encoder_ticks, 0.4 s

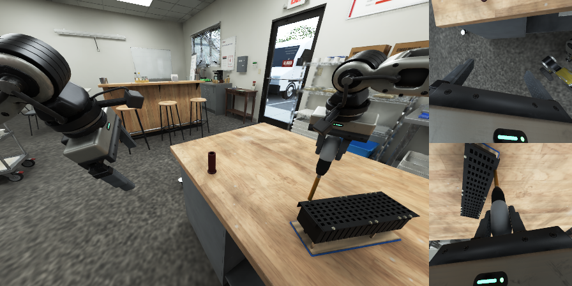R joints 125 31 -114 85 -79 86 -101, 536 -201 278, 26 -18 -95, 51 86 -1, 34. L joints 96 76 -58 135 -83 103 -1, 346 280 290, 42 0 -91, -78 -51 -36, 108. Torso joints 335. Base. Camera 129 22 478, 87 22 -45, 24 -97 0
3467,2406,749,3016,1146,3023,897,34,3146,2914,1384,3579,1098,3216,2036,108,335,0,0,2048

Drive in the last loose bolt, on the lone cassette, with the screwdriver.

3464,2410,748,3022,1144,3018,900,25,3146,2914,1384,3578,1098,3217,2036,108,335,0,0,2048
